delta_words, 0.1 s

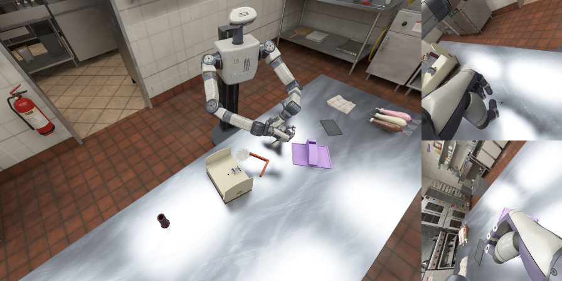R 426 872 822, 85 6 53, 47 37 -80, 0, tips 15 30 122, 20 38 120, 5 36 119, -10 39 73, -22 38 72. L 339 1032 966, 0 100 0, 99 1 16, 3, tips 17 -34 106, 18 -61 108, 7 -43 74, -10 -40 66, -21 -39 60. Base. Camera 1075, -5 75 66, 100 7 0

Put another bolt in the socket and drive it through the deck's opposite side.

R up 1 tipaway 0t504517495i495487491m499497498r500501492l500502488 L right 1 down 3 ccw 1 open 1t500500500i500499500m500500500r500500500l500500500 B500500500
